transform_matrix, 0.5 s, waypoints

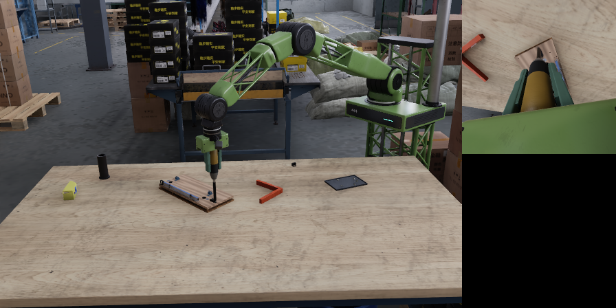R 1115 95 157, 0 -2 -100, 100 -2 0, 34. Base. Camera 1937 1465 845, -51 -78 -37, -83 56 -3
matrix: 0.015 1.000 0.000 1.115 1.000 -0.015 -0.018 0.095 -0.018 0.000 -1.000 0.157; gripper: 0.034
base: 0.000 0.000 0.000

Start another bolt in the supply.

matrix: 0.014 1.000 0.001 1.114 1.000 -0.014 -0.003 0.095 -0.003 0.001 -1.000 0.154; gripper: 0.024
